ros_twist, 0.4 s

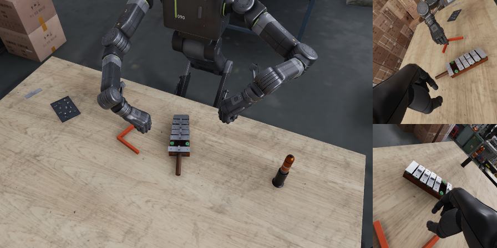R 542 -10 93, -3 -4 -100, -31 95 -3, 9, tips 15 30 125, 16 64 125, 6 44 74, -10 40 66, -21 39 60. L 474 333 247, -1 0 -100, -50 86 0, 6, tips 15 -31 124, 15 -63 126, 7 -43 74, -10 -41 66, -22 -39 59. Base. Camera 1193 473 1083, -58 -25 -77, -40 91 1

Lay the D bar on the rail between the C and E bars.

right_twist: {linear: {x: -0.012, y: -0.201, z: 0.002}, angular: {x: 0.00, y: -0.02, z: -0.65}}
right_gripper: {position: 0.010}
right_thumb: {thumb_x: -0.002, thumb_y: 0.001, thumb_z: -0.002}
right_index: {index_x: 0.000, index_y: 0.000, index_z: 0.000}
right_middle: {middle_x: 0.000, middle_y: 0.000, middle_z: 0.000}
right_ring: {ring_x: 0.000, ring_y: 0.000, ring_z: 0.000}
right_little: {little_x: 0.000, little_y: 0.000, little_z: 0.000}
left_twist: {linear: {x: 0.000, y: -0.001, z: 0.000}, angular: {x: 0.00, y: 0.00, z: 0.00}}
left_gripper: {position: 0.007}
left_thumb: {thumb_x: 0.000, thumb_y: 0.000, thumb_z: 0.000}
left_index: {index_x: 0.000, index_y: 0.000, index_z: 0.000}
left_middle: {middle_x: 0.000, middle_y: 0.000, middle_z: 0.000}
left_ring: {ring_x: 0.000, ring_y: 0.000, ring_z: 0.000}
left_little: {little_x: 0.000, little_y: 0.000, little_z: 0.000}
cmd_vel: {linear: {x: 0.000, y: 0.000}, angular: {z: 0.000}}
